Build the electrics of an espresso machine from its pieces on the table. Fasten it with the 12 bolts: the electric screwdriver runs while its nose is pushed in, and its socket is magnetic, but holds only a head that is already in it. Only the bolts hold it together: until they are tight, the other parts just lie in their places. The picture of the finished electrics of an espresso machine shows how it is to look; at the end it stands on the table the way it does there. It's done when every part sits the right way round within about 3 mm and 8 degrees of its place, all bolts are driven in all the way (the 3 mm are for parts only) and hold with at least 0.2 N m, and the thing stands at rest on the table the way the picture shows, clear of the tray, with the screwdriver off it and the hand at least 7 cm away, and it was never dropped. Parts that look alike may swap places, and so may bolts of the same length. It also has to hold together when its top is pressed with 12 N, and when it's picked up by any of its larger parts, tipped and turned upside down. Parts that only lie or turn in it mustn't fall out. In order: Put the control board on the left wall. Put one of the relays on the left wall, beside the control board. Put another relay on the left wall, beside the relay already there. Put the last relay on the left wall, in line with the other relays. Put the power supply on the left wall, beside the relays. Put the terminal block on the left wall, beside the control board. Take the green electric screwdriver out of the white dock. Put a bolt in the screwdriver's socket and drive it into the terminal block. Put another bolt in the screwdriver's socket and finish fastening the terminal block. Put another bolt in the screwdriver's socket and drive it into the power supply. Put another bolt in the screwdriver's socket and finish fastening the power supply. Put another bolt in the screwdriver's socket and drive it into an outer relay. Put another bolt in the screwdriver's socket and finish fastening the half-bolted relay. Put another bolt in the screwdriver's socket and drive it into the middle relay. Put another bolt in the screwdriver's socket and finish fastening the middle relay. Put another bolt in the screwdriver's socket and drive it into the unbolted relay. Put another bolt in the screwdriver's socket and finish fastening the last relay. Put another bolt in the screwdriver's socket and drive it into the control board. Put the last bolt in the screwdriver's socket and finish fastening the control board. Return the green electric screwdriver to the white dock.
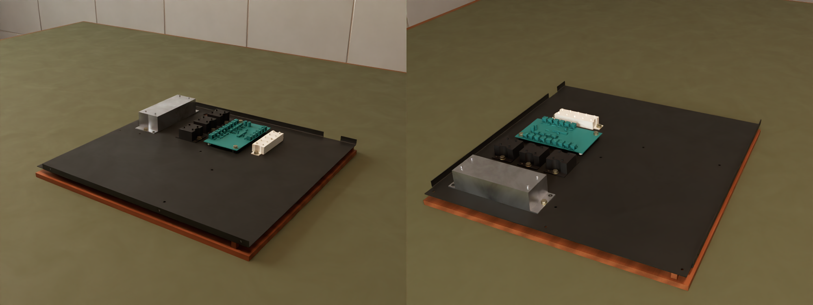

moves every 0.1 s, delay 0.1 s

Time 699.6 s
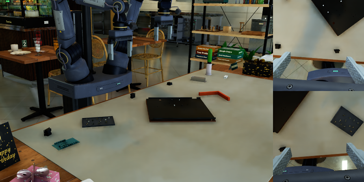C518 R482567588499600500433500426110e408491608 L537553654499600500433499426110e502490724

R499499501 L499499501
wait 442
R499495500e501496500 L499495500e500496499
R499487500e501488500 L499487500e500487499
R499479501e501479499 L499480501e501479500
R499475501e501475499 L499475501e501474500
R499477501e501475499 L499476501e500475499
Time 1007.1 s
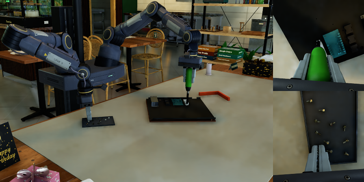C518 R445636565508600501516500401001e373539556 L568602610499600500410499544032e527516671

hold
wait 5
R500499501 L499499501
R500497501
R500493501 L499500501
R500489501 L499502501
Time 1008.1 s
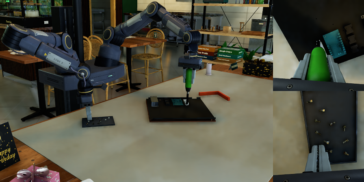C518 R445636566508600502516500401001e373539556 L568603610499600500410499544032e527516671

R499487500 L499504501
R499489500 L499505501
R500491501 L499506501
R500494501 L499506501
hold
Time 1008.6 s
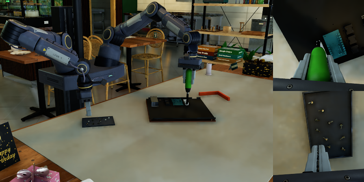C518 R445630565508600501516500401001e372534557 L568604610499600500410500544032e527517671

L500505501
hold
hold
hold
hold
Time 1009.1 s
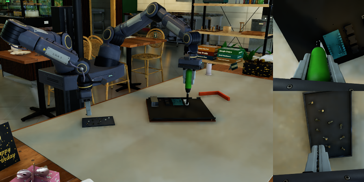C518 R445630565508600502516500401001e372534557 L568604610499600500410499544032e527517670

hold
L499505501
hold
hold
hold
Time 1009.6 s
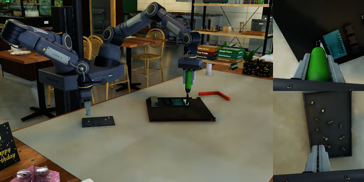C518 R445630565508600502516500401001e372534557 L568604610499600500410499544032e527517670

L499505502
hold
hold
hold
L500505501
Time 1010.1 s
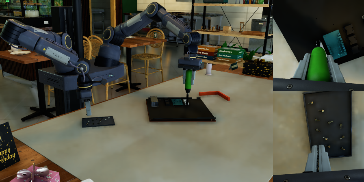C518 R445630565508600502516500401001e372534557 L568605610499600500410500544032e527517671

hold
hold
hold
hold
hold
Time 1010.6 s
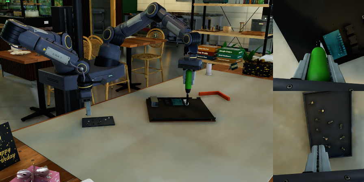C518 R445630565508600502516500401001e372534557 L568605610499600500410499544032e527517670

hold
hold
hold
hold
hold
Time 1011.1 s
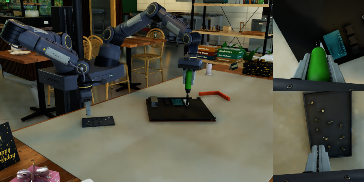C518 R445630565508600502516500401001e372534557 L568605610499600500410499544031e527517670

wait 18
L499502501
L499500501
L499498501
R500499501 L499494501
L499490501
L499483501
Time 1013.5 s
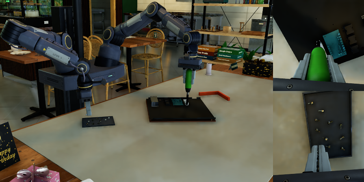C518 R445630565508600502516500401001e372534557 L568604610499600500410499544031e527516671

L499480501
L499483501
L499487501
L500491502
L500495502
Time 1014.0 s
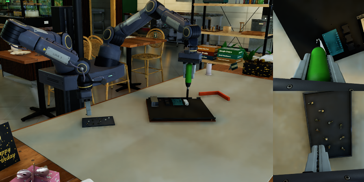C518 R445630565508600502516500401001e372534557 L567596610499600500411499545031e525513672

hold
hold
hold
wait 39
R499496505502501501500e499502500 L495498500
R497491510505503502500 L489497499500499500500
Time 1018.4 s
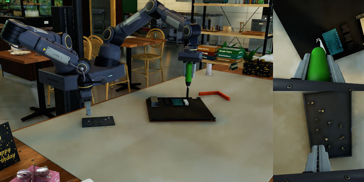C518 R445630566508600502516501401001e372534557 L567595610499600500410499544031e525513672

R494483518509507505500 L478495497
R492476528514511508500 L467494495
R491471537519514511500e502493501 L458493494500499500500
R491469542522516512500 L453492493
R493469543523518514500 L451491492500498500500
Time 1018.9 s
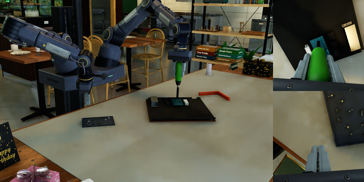C518 R441617581496595530492529405001e372529559 L549593607500600500410500543031e518504673

R496471542523520515500 L451492493
R500472540523521516500e506505496 L451492493500499501500
R503472538522522517500 L452492492500499501500
R508473536522523518500 L451492492500498500500
R512476531521524518500e506509496 L451493493
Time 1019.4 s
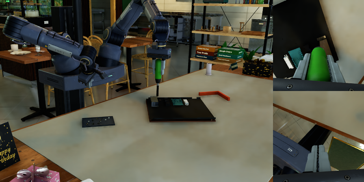C518 R441603600490575565450553431001e374529558 L525589602499600500408499540031e510497672

R517480526520525518500 L452493493499499501500
R522485521519526518500 L452492492500498501500
R529492514518527519500 L454494493
R533500507516528519500e507519493 L460498494500499500500
R538509500515529518500 L469502496
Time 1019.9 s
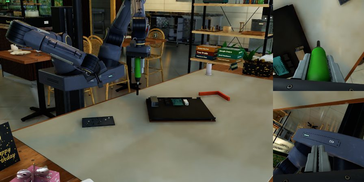C518 R454596611506546589411543484001e378534556 L500587598499600500407499537031e499493668

R540517494513530517500 L479506498
R540525487511529516500 L489508500
R538531482508527514500 L496507501
R535536479506525511500e505529496
R531538478505523509500 L500500501
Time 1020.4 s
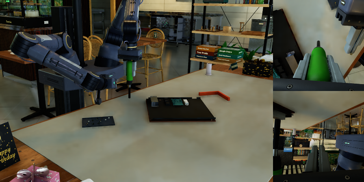C518 R474608604541533585409513539001e383546552 L492591597499600500407499537031e495493665

R527539480504520507500
R523535484502515505500
R520527491500511504500
R516517499500507503500
R512508504500504501500
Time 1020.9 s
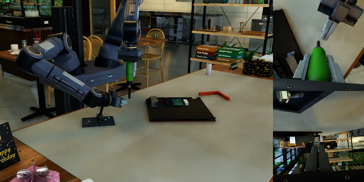C518 R488626596560534572423500564001e387561551 L492591597499600500407499537031e495493665

R507502506
R503499505
R501498503499500500500
hold
hold
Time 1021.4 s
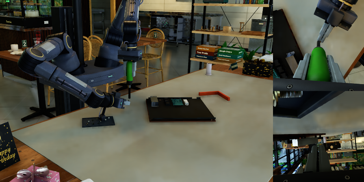C518 R490627597562534570425500566001e389563551 L492591597499600500407499537031e495493665

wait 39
L499499502
L498501503
L497502504
L497502504
L498502503
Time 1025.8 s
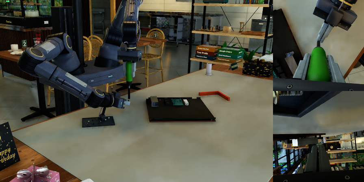C518 R490627597562535570425500566001e389563551 L491592597499600500407499537031e495493665

L499501502
L500501502
L500500502
L500501501
L500501501
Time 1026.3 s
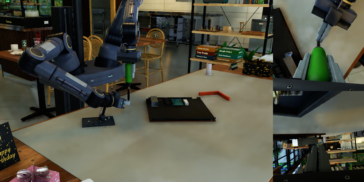C518 R490627597562535570425500566001e389563551 L490593598499600500407499537031e495493665

L500500501500497500500
L500500501499493500500
L500500502499491500500
L500499502500490500500
L499500501500490500500
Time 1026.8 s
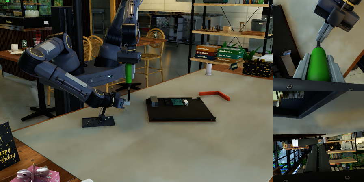C518 R490627597562535570425500566001e389563551 L491594598499600500404499529031e495493664

L499499501500491500500
L500499501499493500500
hold
hold
hold
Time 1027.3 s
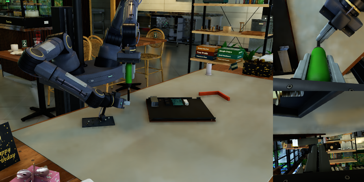C518 R490627597562535570425500566001e389563551 L491594598499600500401499515031e493493664

L499499501
hold
hold
R500499501500500500515
R500499501500500500507
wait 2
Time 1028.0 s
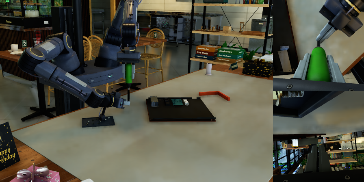C518 R490627597562535570425500566001e389563551 L490594598499600500401499515031e493493664

hold
hold
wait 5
L500497502
L500496502
L500494502
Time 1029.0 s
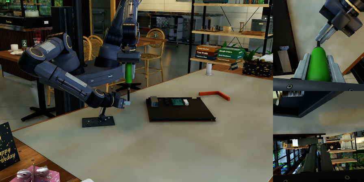C518 R490627597562535570425500566007e389563551 L490594598499600500401499515031e493493664

L499492501
L499491501
L500492501
L500494502
L500496501
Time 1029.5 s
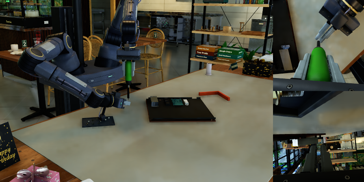C518 R490627597562535570425500566007e389563551 L490591598499600500401499516031e493491666

hold
hold
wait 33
L501498502
R496500501500501503500 L505498504
R490500500501503508500 L511499506500501500500
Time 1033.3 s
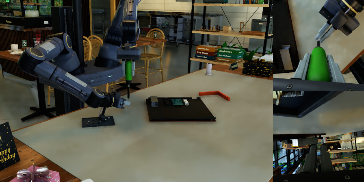C518 R490627597562535570425499566007e389563551 L491590598499600500401499516031e493491666

R482500498501505515500e496473500 L521499510500503500500
R474500497502508522500 L531499513500504500500
R468501495502511527500 L539500516500504500500
R465501493502513530500 L545501519500505500500
R465500491501515530500 L547500519500505500500
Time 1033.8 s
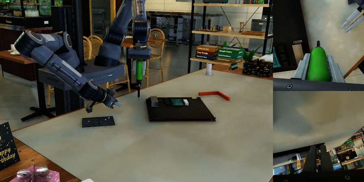C518 R477628595555555563441471576007e388545552 L506591604499600500402499521031e499490670

R467500489500516530500 L547500518500505499500
R469500485499518529500 L547500518500505499500
R471500481498520529500 L548499518500505500500
R475501478497521528500 L547500519500506500500
R480500476495521525500e529468525 L545501520500506500500
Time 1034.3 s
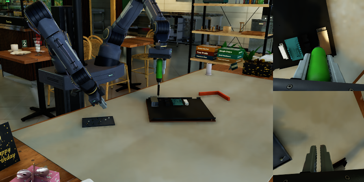C518 R460628586536581547493453588007e397515561 L532591613499600500405499531031e510493677

R483499472494522524500 L546501519500505500500
R485499469493524524500 L547500519500505499500
R488498465491525523500 L547500518500505499500
R490499464490525521500 L543502517500505500500
R492501464489525519500e546495523 L535504514500504500500
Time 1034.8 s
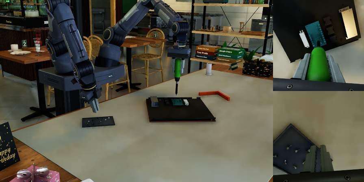C518 R452628569513596524549473583007e414501574 L557593623499600500409499541031e520500683

R494503467489523516500e552502525 L525507511500503499500
R495505474491517512500e548508521 L514507507
R496508481493512509500 L507506504
R498510490496507505500e526513507 L501503501
R499509496
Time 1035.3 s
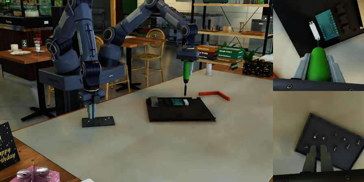C518 R449630555495600507578499563007e436502584 L568597627499600500410499544031e525505684

R499505500
hold
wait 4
R499500500
hold
hold
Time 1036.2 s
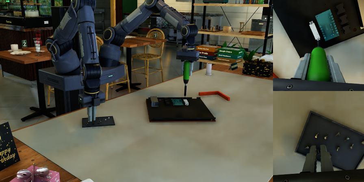C518 R449633554495600507578500562007e440505585 L568597627500600500410499544031e525505684

hold
hold
hold
hold
hold
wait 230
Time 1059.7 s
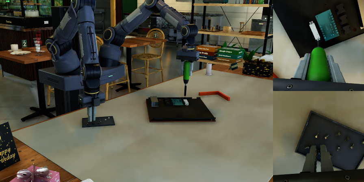C518 R449633554495600507578500562007e440505585 L568597627499600500410499544031e525505684

hold
hold
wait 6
Re506503503 L499499500
R499501500 L498500500
R499504500 L499503500
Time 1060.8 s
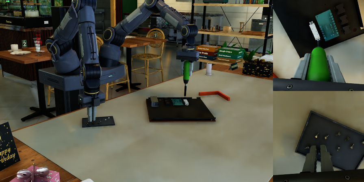C518 R449633554495600507578500562007e441505585 L567597626499600500410499544031e525505684

R499506500500501500500e508507500 L499506501
R499505501 L499507501
R500504501 L499506501
R499504500e508506502 L500504500
R499503500 L500502500
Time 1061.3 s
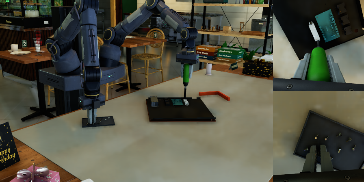C518 R449635554495600507579500562007e443507585 L567601626499600500410499544031e526506683

L499501501
L499501501
L499501501
hold
L499499501
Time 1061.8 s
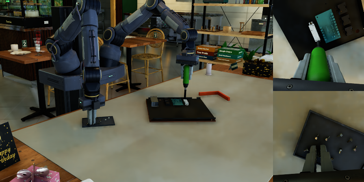C518 R449636554495600507579500562007e445508586 L567602626499600500410499544031e526507683

hold
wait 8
R499500501500500500493 L499499500
hold
hold
hold
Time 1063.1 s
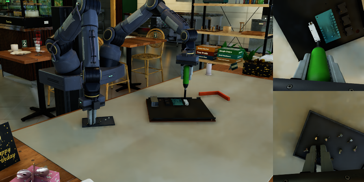C518 R449636554495600507579500562007e445508586 L567603626499600500410499544031e526507682

hold
hold
hold
L499500501
L499501501
L499502501
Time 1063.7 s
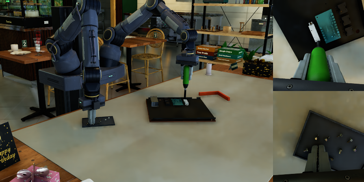C518 R449636554495600507579500562001e445508586 L567603626500600500410500544031e526507682

L499503500
L499505500
L499506501
L499505501
L499505501
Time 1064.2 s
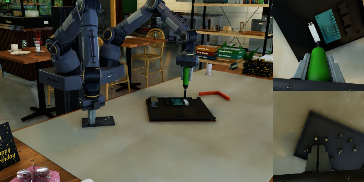C518 R449636554495600507579500562001e445508586 L567604626499600500410499544031e527508682

hold
hold
hold
L500505501
hold
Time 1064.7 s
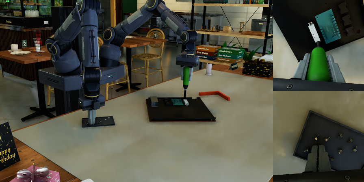C518 R449636554495600507579500562001e445508586 L567604626499600500410499544031e527508682

hold
L499504501499500500500
hold
hold
L499504500
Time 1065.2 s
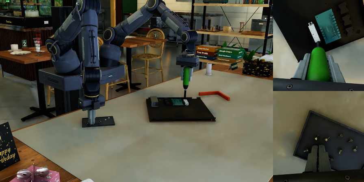C518 R449636554495600507579500562001e445508586 L567604626499600500410499544031e527509682

L499505500
hold
hold
hold
L498505501
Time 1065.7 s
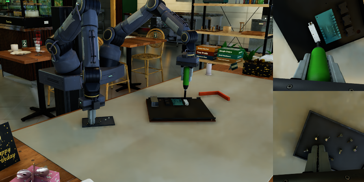C518 R449636554495600507579500562001e445508586 L568605626499600501410499544031e527509682

hold
hold
hold
hold
hold
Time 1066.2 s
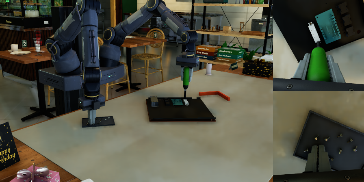C518 R449636554495600507579500562001e445508586 L567605626499600500410499544031e527509682

hold
hold
hold
hold
hold
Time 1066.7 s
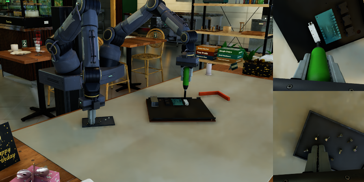C518 R449636554495600507579500562001e445508586 L567605626499600500410499544031e527509682

hold
hold
R500499500
L499503501
R499497500 L499501501
R499494500 L499499501
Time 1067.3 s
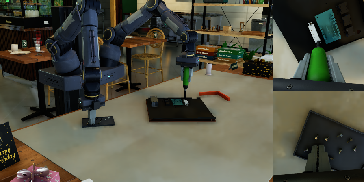C518 R449636554495600507579500562001e445508586 L567605626499600500410499544031e527509682

R499491501 L499496501
R500489501 L498491501
R500487500 L498485500
R499489500 L498479500
R499493500 L499481500
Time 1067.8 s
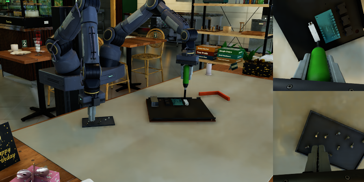C518 R449631554495600507579500562001e444505588 L567601626499600500410499544031e526507683

R499496500 L499485500
L499490500
R499500501 L499494500
hold
hold
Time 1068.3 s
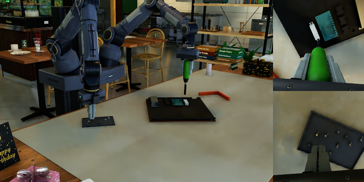C518 R449630554495600507579500562001e444504589 L567595626499600500410499544031e525504684

hold
hold
hold
hold
hold
hold
hold
L499498501
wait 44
R500498501 L498498500
R502493504501496498500 L492498498
R505486507504492495500 L485497495500499500500
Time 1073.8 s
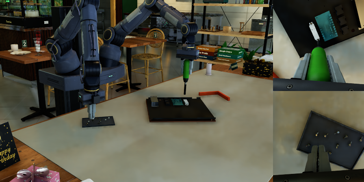C518 R449629554495600507578500562001e444504589 L567595626499600500410499544031e525504684

R510478512507486491500 L474495491500498500500
R515472517509481487500 L465493487500498500500
R518468521510477484500 L457492483500497500500
R520469523511474481500 L452492481500497500500
R521475524510474478500 L451492481500497500500
